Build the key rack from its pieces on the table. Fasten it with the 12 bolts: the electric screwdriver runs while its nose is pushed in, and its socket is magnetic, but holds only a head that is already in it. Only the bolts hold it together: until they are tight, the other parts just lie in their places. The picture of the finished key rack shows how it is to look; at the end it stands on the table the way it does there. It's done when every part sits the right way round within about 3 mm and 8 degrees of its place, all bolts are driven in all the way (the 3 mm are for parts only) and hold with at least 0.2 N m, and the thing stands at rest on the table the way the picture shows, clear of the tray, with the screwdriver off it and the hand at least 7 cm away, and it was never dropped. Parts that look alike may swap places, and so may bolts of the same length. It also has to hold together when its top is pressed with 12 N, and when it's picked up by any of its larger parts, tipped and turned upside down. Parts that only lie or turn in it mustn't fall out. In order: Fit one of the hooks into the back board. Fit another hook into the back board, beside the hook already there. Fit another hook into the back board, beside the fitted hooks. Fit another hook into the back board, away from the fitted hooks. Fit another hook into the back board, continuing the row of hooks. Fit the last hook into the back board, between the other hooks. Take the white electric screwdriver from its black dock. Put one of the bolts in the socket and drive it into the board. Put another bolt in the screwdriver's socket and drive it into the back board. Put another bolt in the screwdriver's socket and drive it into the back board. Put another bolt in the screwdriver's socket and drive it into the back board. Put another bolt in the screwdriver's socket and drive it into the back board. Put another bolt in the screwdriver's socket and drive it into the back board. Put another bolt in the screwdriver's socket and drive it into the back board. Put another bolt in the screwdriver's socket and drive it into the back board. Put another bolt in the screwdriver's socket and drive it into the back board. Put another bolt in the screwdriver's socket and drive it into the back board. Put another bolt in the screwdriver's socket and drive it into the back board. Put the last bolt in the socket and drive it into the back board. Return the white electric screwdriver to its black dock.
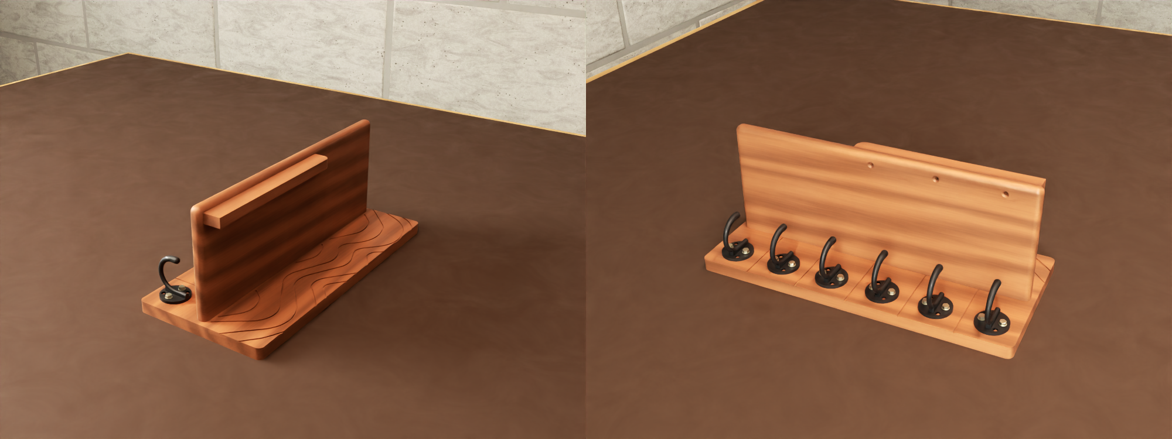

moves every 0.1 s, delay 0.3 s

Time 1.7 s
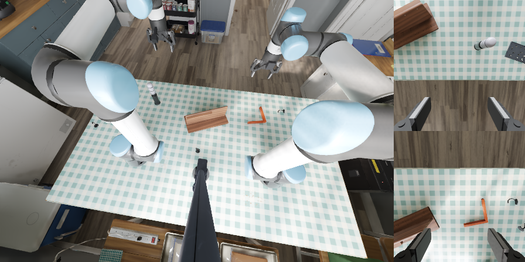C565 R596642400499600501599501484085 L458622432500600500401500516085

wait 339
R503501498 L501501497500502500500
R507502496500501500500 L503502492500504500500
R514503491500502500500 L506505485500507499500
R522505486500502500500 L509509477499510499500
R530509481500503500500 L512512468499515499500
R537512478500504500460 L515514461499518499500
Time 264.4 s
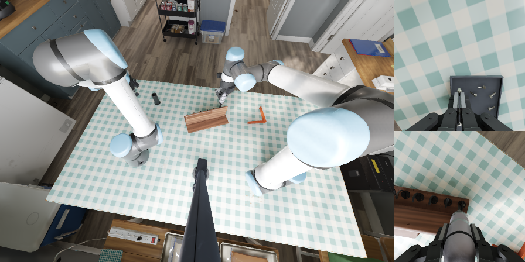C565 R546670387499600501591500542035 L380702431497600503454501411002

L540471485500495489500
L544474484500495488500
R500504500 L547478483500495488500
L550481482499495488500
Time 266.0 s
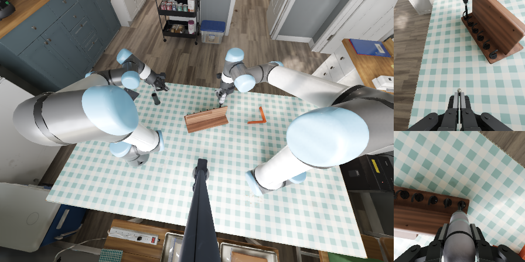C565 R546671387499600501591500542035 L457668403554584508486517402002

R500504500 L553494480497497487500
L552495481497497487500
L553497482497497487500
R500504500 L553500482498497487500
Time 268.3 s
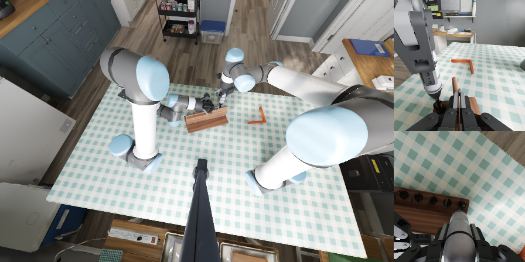C565 R546672387499600501591500542035 L535677372592538509509500400001

hold
L500502501
L500503501
R500499500 L500500500
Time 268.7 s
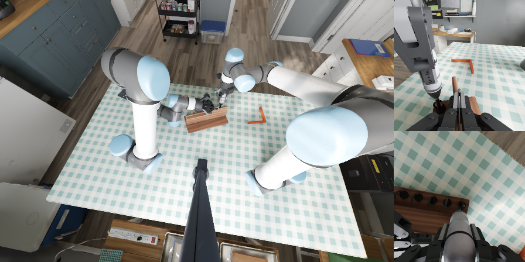C565 R546672387499600501591500542035 L535678372592538509509500400001

hold
hold
hold
hold
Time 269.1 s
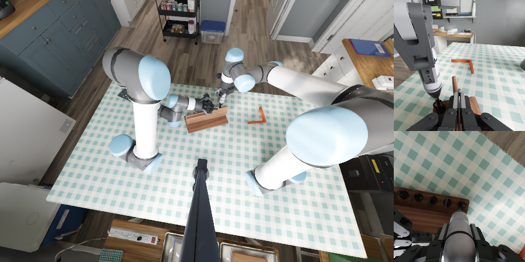C565 R546671387499600501591500542035 L535678372592537509509500400001

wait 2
R500501500
R500499500 L500501501
R500496500
R500491500
R500485500
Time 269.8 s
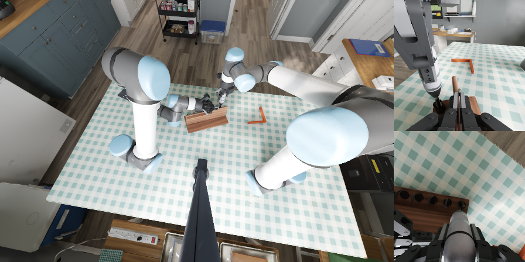C565 R546671387499600501591500542035 L535678372592538509509500400002

R500480500
R500477500
R500475500
R500477501
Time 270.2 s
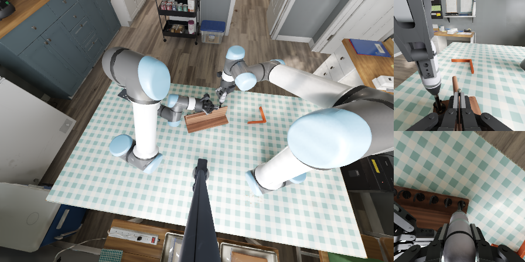C565 R546668387499600501591500542035 L535678372592538509509500400002

R500484501
R500492500
R500496500
hold
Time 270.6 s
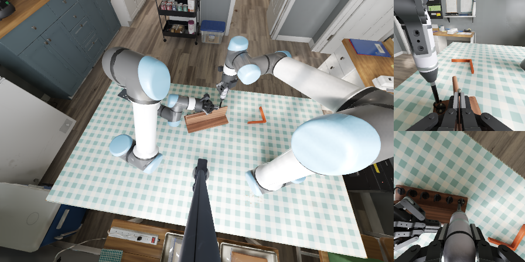C565 R546658387499600501591500542035 L535678372592538509509500400002

hold
hold
hold
hold
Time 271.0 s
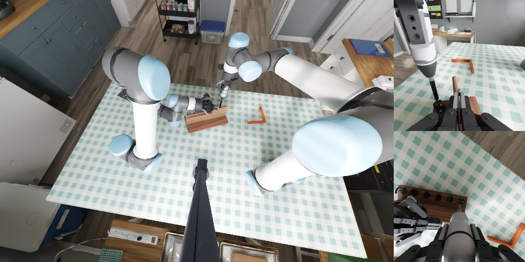C565 R546656387499600501591500542035 L535678372592538509509500400002

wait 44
R498497499500499500500 L500500500
R496493498500497500500 L499498500500500499500
R493486496500495500500 L494494500500500498500
R489480494500492500500 L489492500500500497500
R484474491500489500500 L485491500501500496500
R480467488500486500500 L482490501501500494500
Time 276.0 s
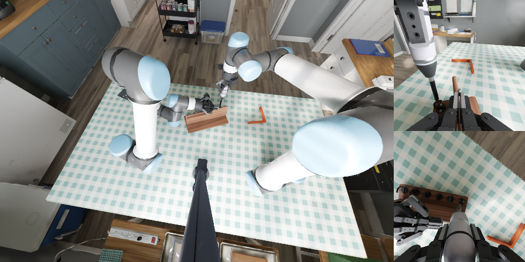C565 R545655387499600501590500544035 L535678372592537509509500400001

R478463486500485500500 L480491501500500494500
R477462486500484500500 L481493502500500494500
R478468487499485500500 L485495502500501495500
R480474489499487500500 L489497501500501496500
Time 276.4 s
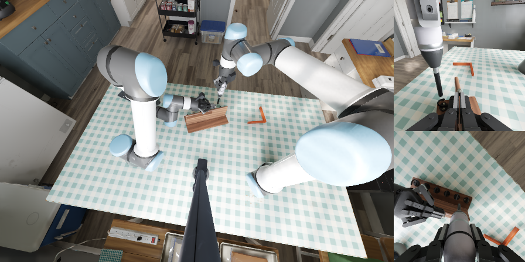C565 R538644383499600501582500558035 L528674372594532510510501401001

R484483492500490500500 L494499500
R489490494500493500500
R494496496500496500500
R497500498
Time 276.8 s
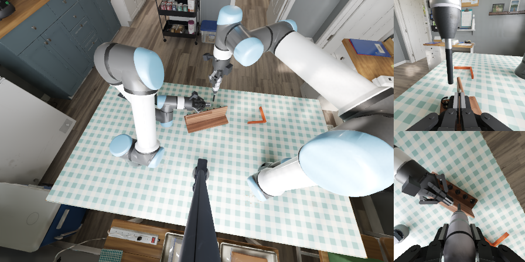C565 R529630377499600501567500574035 L521671373596525509510500400001

hold
hold
hold
hold
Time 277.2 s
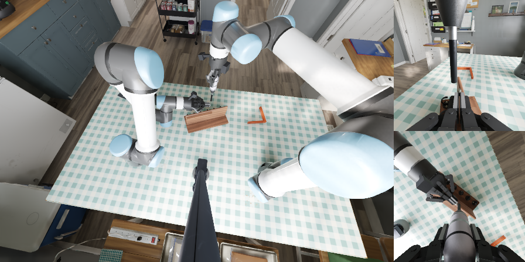C565 R525628375500600501561499579035 L521671373597524509510500400001

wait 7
R499501498
R498502496
R498503495
R498503495
R498503497500499501500
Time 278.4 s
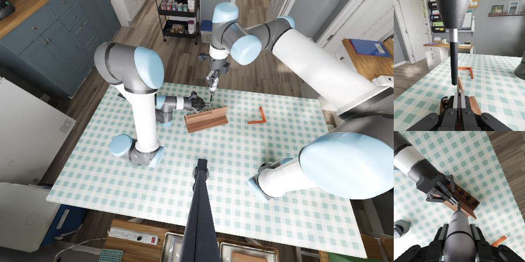C565 R525629375499600501562499579035 L521671373597524509510500400001

R499503499500497501500
R500502500500497500500
R500501499500497500500
R501500499500497500500
